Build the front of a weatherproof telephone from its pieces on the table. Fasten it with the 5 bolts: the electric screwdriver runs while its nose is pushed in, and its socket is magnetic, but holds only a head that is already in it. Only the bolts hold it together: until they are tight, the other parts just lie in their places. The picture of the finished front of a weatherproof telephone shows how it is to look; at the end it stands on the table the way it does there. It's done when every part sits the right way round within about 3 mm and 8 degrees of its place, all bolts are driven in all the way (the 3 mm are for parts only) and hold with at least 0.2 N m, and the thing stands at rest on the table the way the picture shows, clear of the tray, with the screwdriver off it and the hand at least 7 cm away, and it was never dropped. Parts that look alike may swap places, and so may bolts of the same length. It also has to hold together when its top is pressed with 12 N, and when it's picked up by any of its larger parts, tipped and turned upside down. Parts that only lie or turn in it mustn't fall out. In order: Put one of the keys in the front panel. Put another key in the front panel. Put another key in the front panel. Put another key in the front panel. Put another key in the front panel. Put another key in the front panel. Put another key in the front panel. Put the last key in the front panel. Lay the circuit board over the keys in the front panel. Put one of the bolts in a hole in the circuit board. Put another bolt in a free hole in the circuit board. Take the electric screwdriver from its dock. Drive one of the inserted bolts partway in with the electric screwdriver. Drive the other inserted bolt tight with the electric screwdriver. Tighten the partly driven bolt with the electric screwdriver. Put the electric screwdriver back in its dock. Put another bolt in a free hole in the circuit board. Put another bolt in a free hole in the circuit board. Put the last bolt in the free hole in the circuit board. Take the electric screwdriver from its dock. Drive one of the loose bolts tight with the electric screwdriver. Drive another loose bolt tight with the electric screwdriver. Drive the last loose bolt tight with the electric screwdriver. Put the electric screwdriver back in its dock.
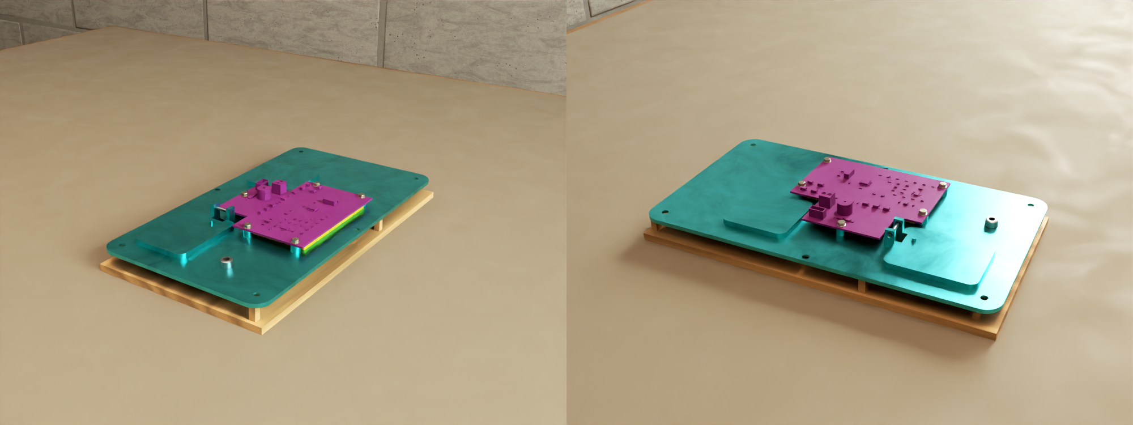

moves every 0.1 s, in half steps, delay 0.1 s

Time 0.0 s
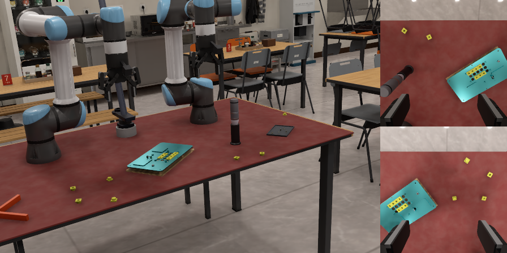C517 R436585613500600500414500449086 L513580665501600500414500449085

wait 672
R499502502500500500490
R497518510500508500500
R493538522500516500472
R488560533500524500500
R484574543500532500460
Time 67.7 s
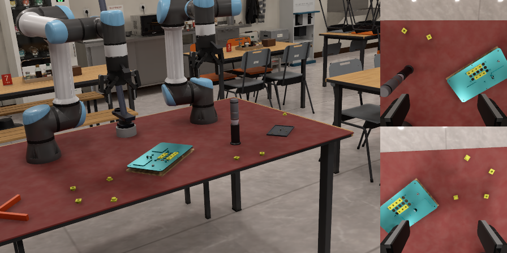C517 R435589615500600500411500454086 L513580665501600500414500449085

R483580547500536500460
R483582550498536499460
R483582550498536499478
R483586550500536500465
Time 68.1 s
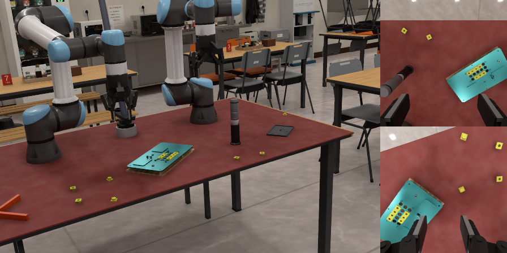C517 R432606625500600500402500479044 L513580665500600500414500449086

R483588550500536500500
R483586550498536499494
R484586553498536499500
R484584553500536500500
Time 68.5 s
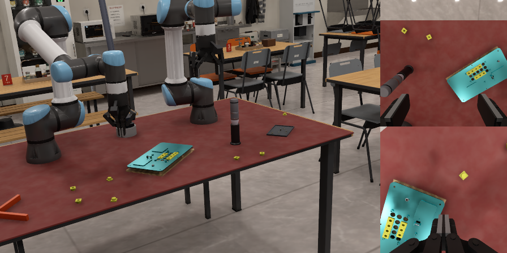C517 R428626636500600500400500507000 L513580665500600499414500449085

R482584551500536500500
R483582550501534498500
R487572538501526498500
R491564526500518500500
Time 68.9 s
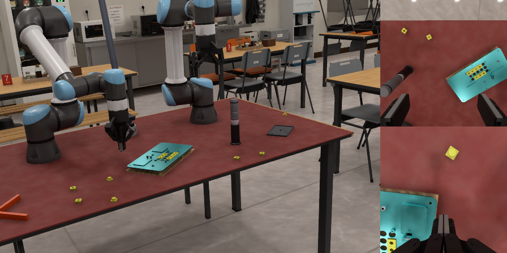C517 R425644647500600500406500533000 L513580665501600499414500449086

R495552514498510499500
R495544506498504499500
R497532500
R500520500
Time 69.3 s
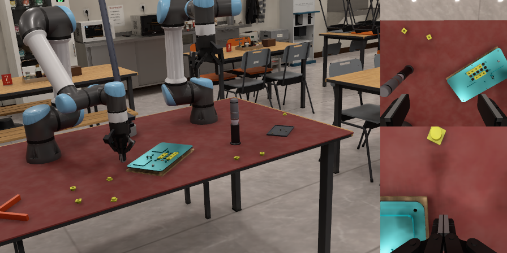C517 R423656651500600500409500542000 L513580665501600499414500449086

R506510499
R511504495
R513500492
R517500490
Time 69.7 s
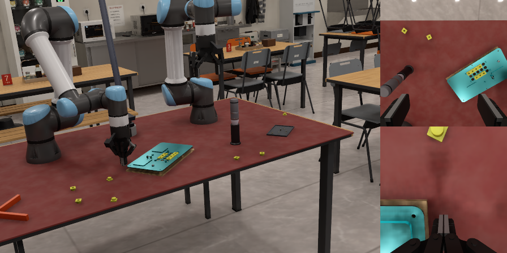C517 R425659651500600499409500542000 L513580665501600500414500449086

R525500483500492500500
R534502473500484500500
R543500465501480498500
R547500463501478498500
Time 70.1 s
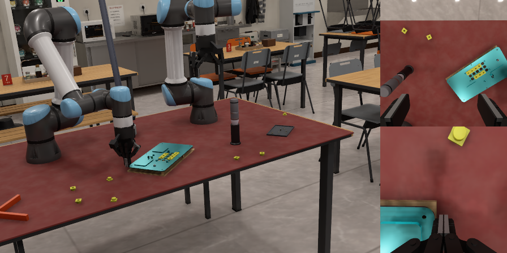C517 R430660647499600500407499537000 L513580665501600500414500449086

R552500463498476499500
R550500469498476499500
R549500474500478497500
R545500476500480497500
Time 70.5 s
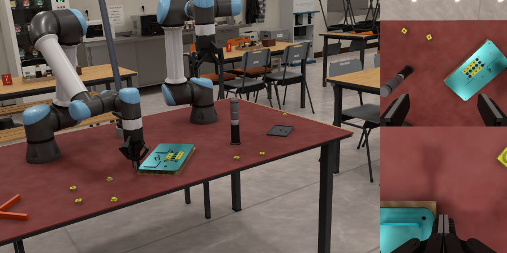C517 R439660640499600500402499520000 L513580665501600500414500449086

R532500484500486500500
R523498489498492499500
R504492495500496497500
R487480501
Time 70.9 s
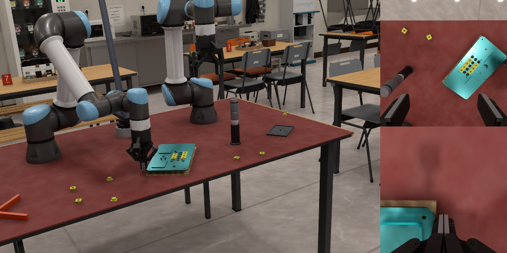C517 R446660636499600500400499510000 L513580665501600500414500449085

R486458502
R494442501
R500442497
R501456498
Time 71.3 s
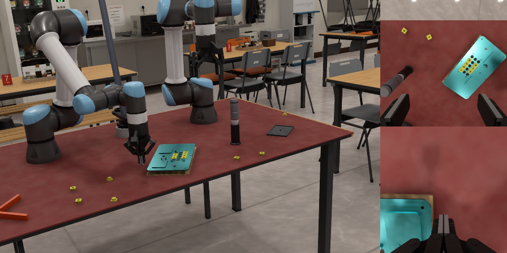C517 R445651636500600500400500509000 L514580666501600500414500449086

R500472500
R502482501
R500492500
hold
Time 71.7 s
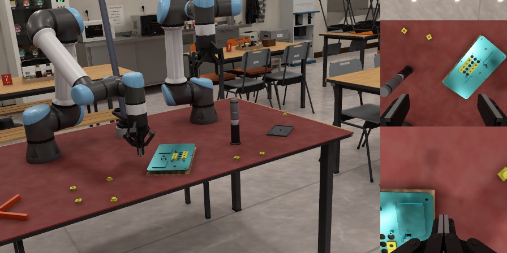C517 R445644636500600500400500509000 L513580665501600500414500449086

hold
hold
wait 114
R500498500 L500502500500500500494
R496482499500502500500 L505518496500496500500
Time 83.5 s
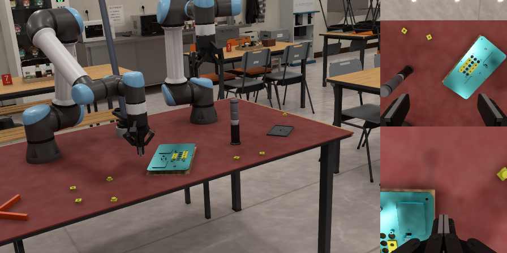C517 R445644636500600500400500509000 L513580665501600500414500449085

R489464495500506500514 L513540492500492500487
R463472480500520500510 L524566491500488500500
R432498465500538500511 L530584490500486500490
R413514456500546500500 L534594490500484500500
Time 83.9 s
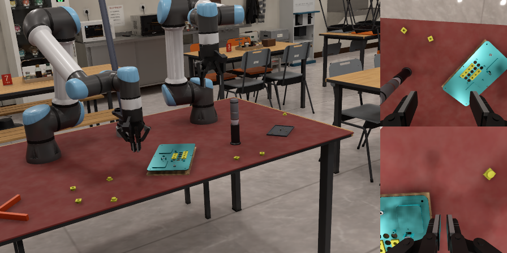C517 R439639633500600500402500520011 L517591664500600500418500443061

R409514455500548503506 L535598489498482499491
R407512454500550503500 L535600486498482499500
R409510455499550502507 L536598484498484499493
R410512457499548502500 L535598486498484499500
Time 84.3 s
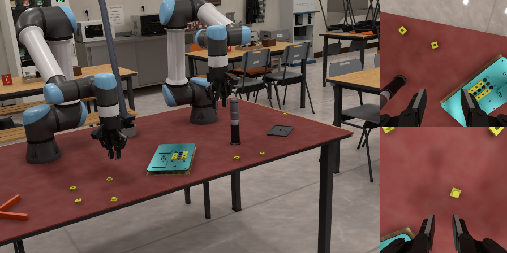C517 R419642623500600500416500554031 L525612661500600500426500433040

R410514457499548502504 L533596489498482499500
R409516455499548502500 L533596489498482499500
R410518454500548503500 L533598489498484499500
R416522456500546503500 L530592490498484499500
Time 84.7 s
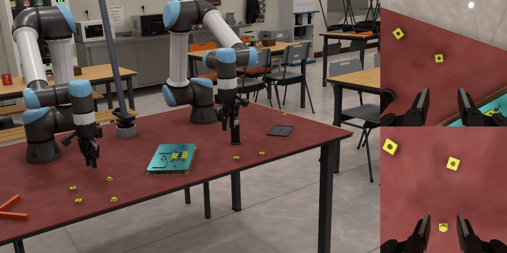C517 R399645613500600500441500581036 L532633658500600500435500424039

R425526460499542502500 L527586490498484499503
R444530471499530502500 L519572494498490499503
R466532485499516502500 L512552497498496499496
R485528494499506502500 L505530496498498499500
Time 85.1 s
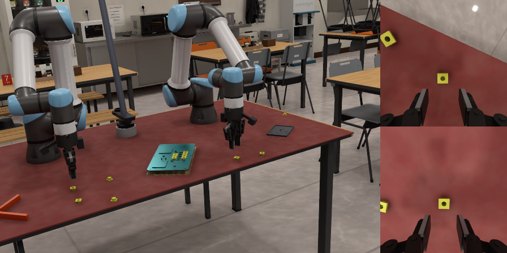C517 R385651606500600500465500594036 L537651657500600500442500419036

R496520499499502502500 L501520498
R500510500 L500510500
hold
hold
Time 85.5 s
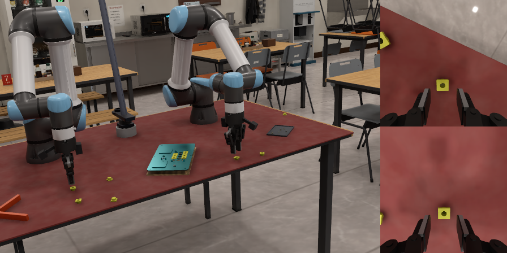C517 R383655606500600500467500594036 L538655656501600499443500418036

hold
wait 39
R500506500500500500496 L500508500500500500496
R502520501 L502522501
R503528502 L502528501502500501495
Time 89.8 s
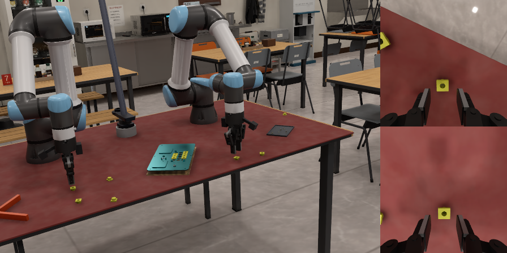C517 R383655606500600500466500594031 L538655656501600499443500418035

R502524501 L502524501
R502516501 L502516501
R500510500 L500512500
R500506500500500500503 L500506500
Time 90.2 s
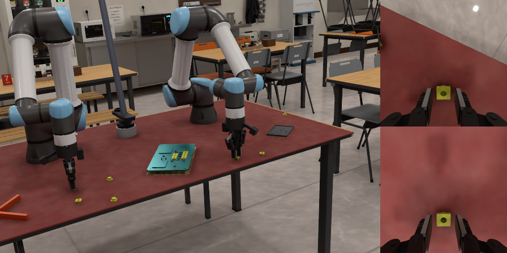C517 R384660606499600500467500594032 L538660657500600500443500418030

R500502500500500500503
R500500500500500500497 L500500500
hold
hold
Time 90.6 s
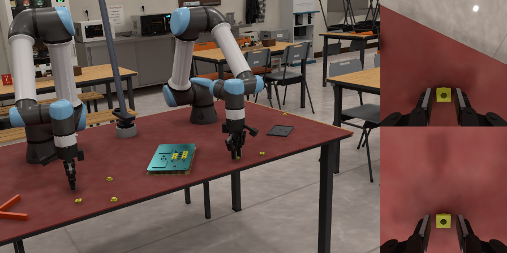C517 R384661606499600500467500594035 L538661657500600500443500418030

hold
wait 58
L500500500500498500483
hold
hold
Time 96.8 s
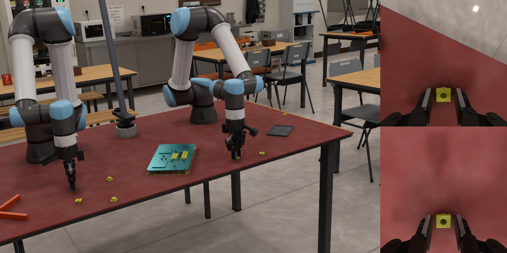C517 R384661606499600500467500594030 L538661657500600500443500418030

hold
L500492500
L498470499500496500493
L487452498500480500504
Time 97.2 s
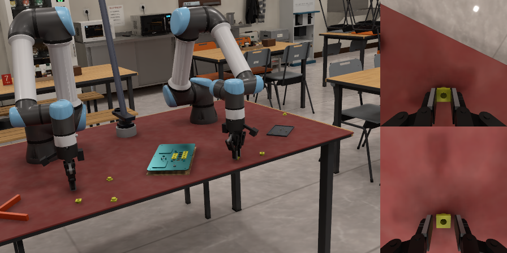C517 R384661606499600500467500594030 L538660657500600500443500418019

L461444496501450498500
L440448494501428498500
L433454493500418500500
L429466492500414500500
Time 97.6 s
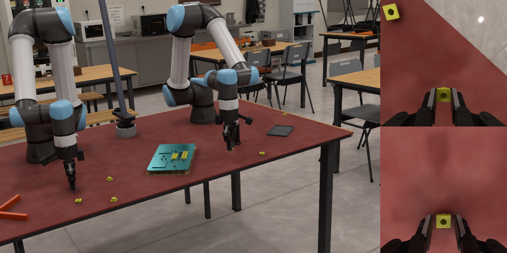C517 R384661606499600500467500594030 L531649656501600500474500404019

L423478491500412500500
L420492491502414501500
L417498491499414502500
L419502493500416500500
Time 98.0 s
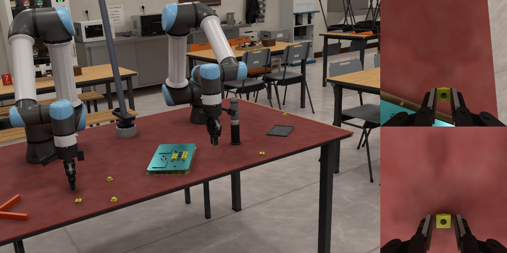C517 R384661606499600500467500594030 L514644654501600500538500408019

L417506491500414500500
L422510492499416502500
L423514491499416502500
L431520492500426500500
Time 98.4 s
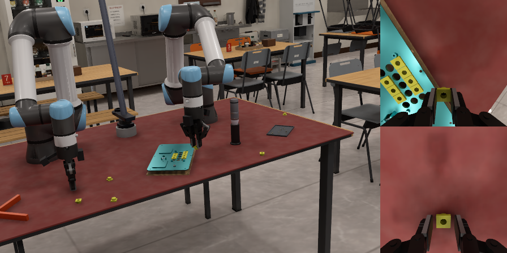C517 R384661606499600500467500594030 L496645652501600500586499449019

L452526495500448500500
L471526496499470502500
L487522498499486502500
L497514498
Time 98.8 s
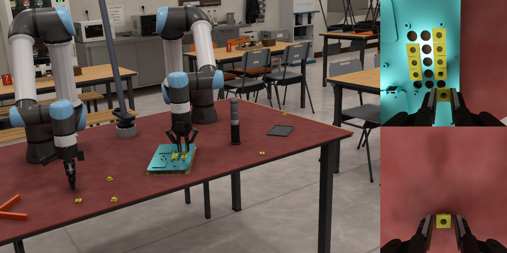C517 R384661606499600500467500594030 L485650651500600501599500488019

L501506498
hold
hold
hold
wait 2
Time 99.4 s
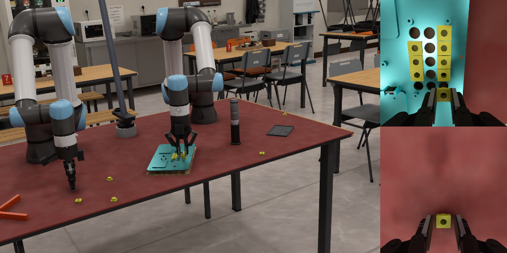C517 R384661606499600500467500594030 L484652650500600500600500490019

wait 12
L500504500
L500510503
L500514503
L500512500
L500508500
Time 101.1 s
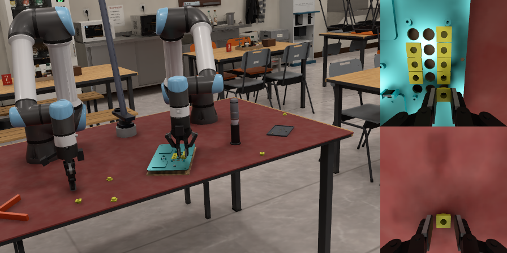C517 R384661606499600500467500594030 L484654651500600500600500490019

L500504500
L500504500
hold
L500502500
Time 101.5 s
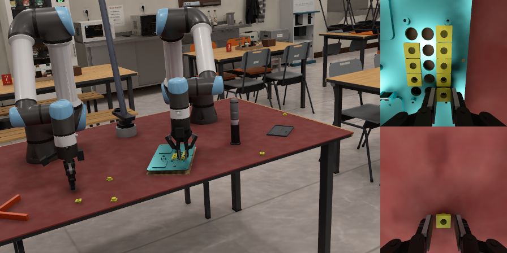C517 R384661606499600500467500594030 L484656651500600500600500490019

L500502500
L500502500
hold
hold
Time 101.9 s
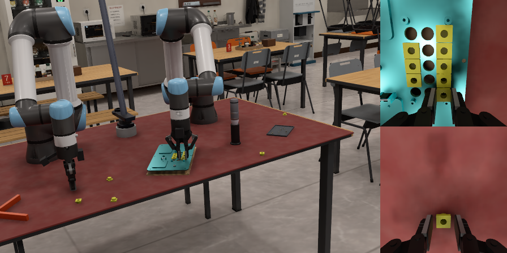C517 R384661606499600500467500594030 L484656651500600500600500490019

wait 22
R500500500500500500483 L500500500500500500515
L500500500500500500504
hold
hold
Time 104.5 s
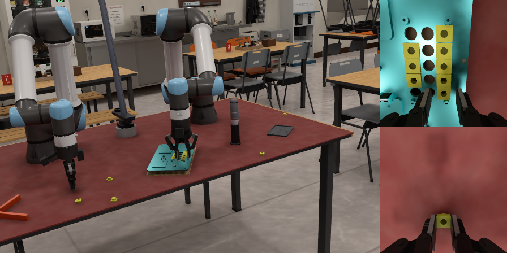C517 R384661606499600500467500594019 L484656651500600500600500490034

hold
R500500500500500500493
R500500500500500500504
hold
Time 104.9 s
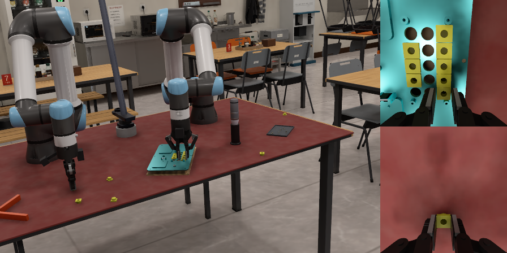C517 R384661606499600500467500594019 L484656651500600500600500490023

hold
R502484501 L504484501
R506460505500498500500 L512460501500500500503
R528444513500488500500 L538450506
R551440525500478500500 L574458514500502500503
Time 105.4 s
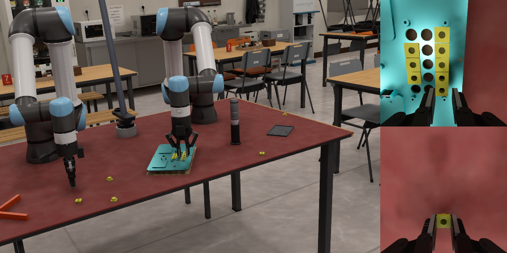C517 R384657607500600500466500594019 L485652651500600500600500490025

R570446536500470500500 L597470516
R583458543501468498500 L600482516
R590474546503468500500 L603494516501502498500
R592488547503468500500 L603498516501502498504
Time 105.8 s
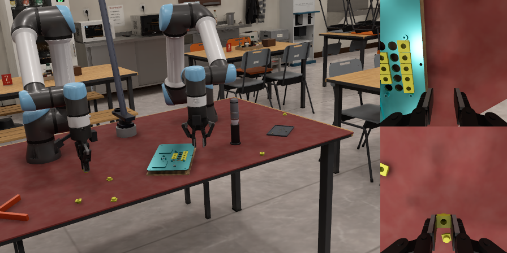C517 R399645614500600499448500585019 L504645654500600500599500489028

R593496548501468498500 L603500518
R593498546501468498500 L602500520500502500503
R591500545501468498500 L602500520
R592502547501468498500 L605500520501502498500
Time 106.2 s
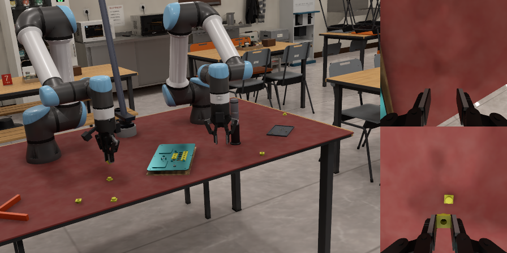C517 R419643624499600500429500570019 L527645658500600500599500488035

R593502548500468497500 L602502520
R595502547501468496500 L602504520
R595502547501468498500 L600512519498502499500
R593502546501468498500 L595522515498502499504
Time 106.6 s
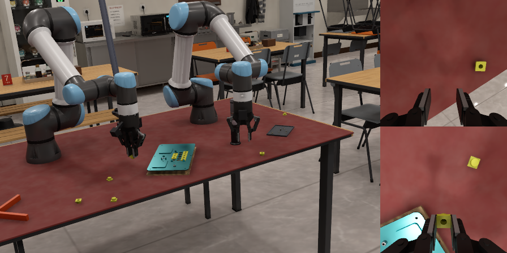C517 R440644634500600499414500551019 L549645662500600500599500487035

R591504545501468498500 L571530512
R590508543501468498500 L540534507501500498497
R585514543501470498500 L515530503
R578520542501472498500 L504522501
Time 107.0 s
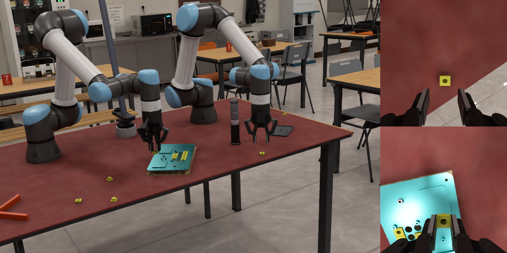C517 R460644645499600500404499528019 L565651665500600500599500486035

R562524533500478497500 L500510500
R540526520500486497500
R520526507
R507522500501498498500 L500500500
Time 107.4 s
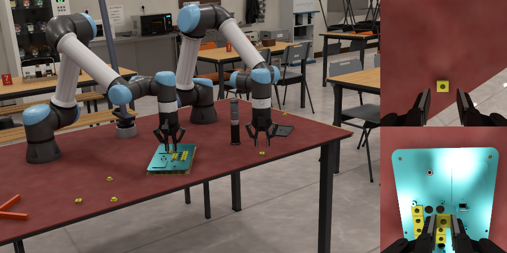C517 R473649652500600500401500512019 L566654665501600500599499486036

R500514497
hold
hold
hold
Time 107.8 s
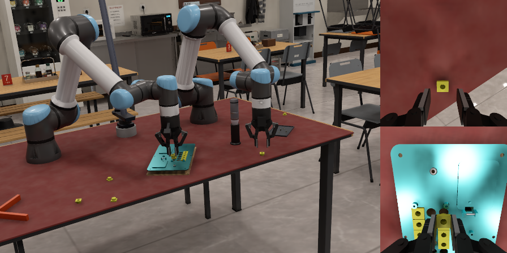C517 R474652652500600500401500511019 L566654665501600500599499486036

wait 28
R500504500 L500508500500500500496
R500510500 L498522499
R500512500 L497530498500502500496
R500512500 L497526498
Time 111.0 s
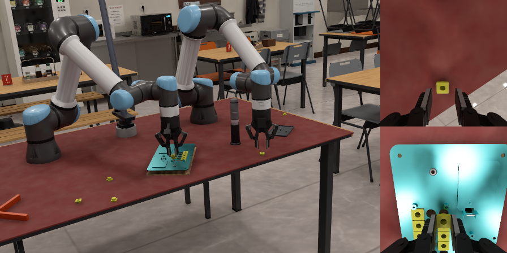C517 R474653652500600500401500511019 L566656665501600500599499486032

R500510500 L498516499
R500506500 L500512500
R500504500 L500508500
hold
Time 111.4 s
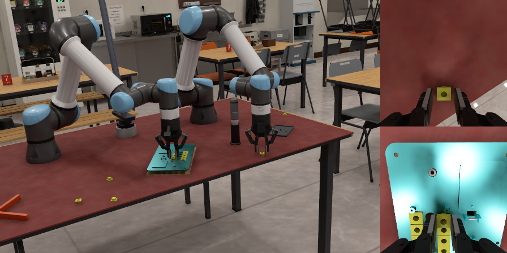C517 R474655652500600500401500511019 L565661665501600500599499485029

R500502500
hold
R500502500
hold
hold
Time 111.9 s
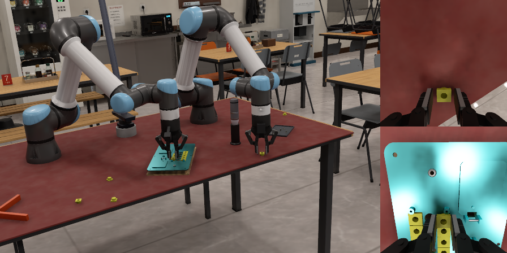C517 R474656652500600500401500511019 L565661665501600500599499485029

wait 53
R500500500500500500514 L500500500500500500484
R500500500500500500504
hold
hold
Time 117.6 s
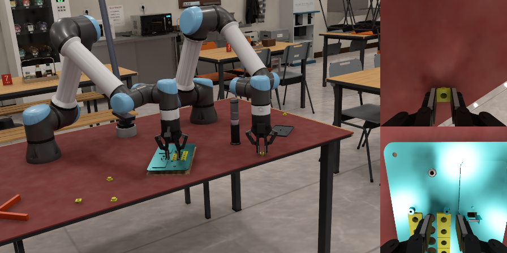C517 R474656652500600500401500511032 L565661665501600500599499485019

R500498500 L500498500
R498478496500502500500 L497478500500504500493
R490458490500506500500 L493454500500514500504
R468452469500516500503 L475448497500544500500
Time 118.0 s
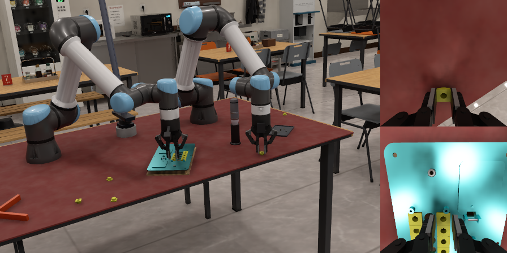C517 R474654651500600500401500511023 L565659665501600500599499484019

R442462447500530500504 L459456495502574501500
R425474433500538500500 L450462493502588501500
R420484429500540503500 L450464493500590500500
R420492429500538503500 L450472491500588500500
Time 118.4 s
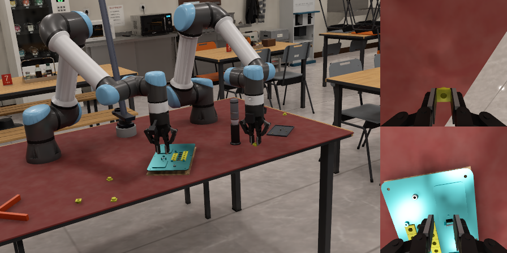C517 R463646641501600500405501531027 L557649664501600500579499439019

R419496428499540502503 L448480489502590501500
R419500428499540502500 L443490490502590501500
R420500427499540502500 L440494491499592502500
R423500429500538500500 L441498489500590500500
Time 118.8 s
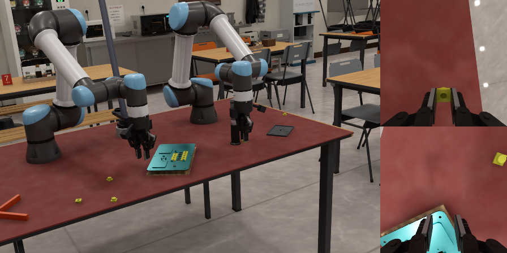C517 R445644626500600500418500558030 L545644662501600500523500403019

R423502429500538503504 L441498489502590501500
R423502429499538502500 L440498491502588501500
R420502429499540502500 L441498492499588502500
R420502429499540502500 L441500492499590502500
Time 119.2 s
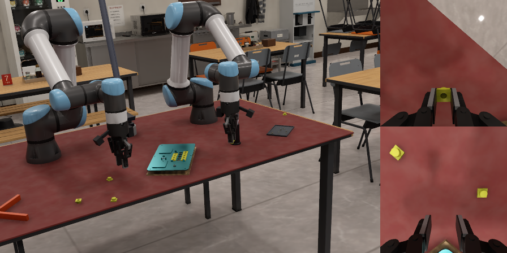C517 R428645610500600500439500579034 L532644660501600500456501410019

R422504431499538502500 L440500491500590500500
R422506428499538502500 L440500491500590500500
R423508429499540502505 L441500492500590500500
R425514430499538502500 L440502491502590501500
